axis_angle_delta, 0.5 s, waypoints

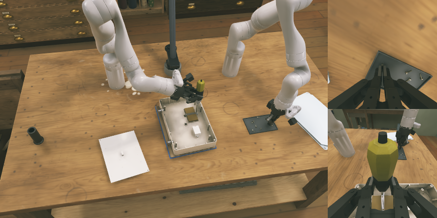R 344 55 173, -7 85 -51, 100 9 1, 33. L 454 421 28, -3 -2 -100, 48 -88 0, 2. Camera 1148 -214 1131, -61 8 -79, 14 99 0

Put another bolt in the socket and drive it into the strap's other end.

right position: 0.0 0.0 -0.2; rotation: -0.69 -0.46 -0.55 0.2; gripper: 2.4
left position: 0.0 0.0 -0.1; rotation: -0.42 0.91 0.07 0.1; gripper: 0.0
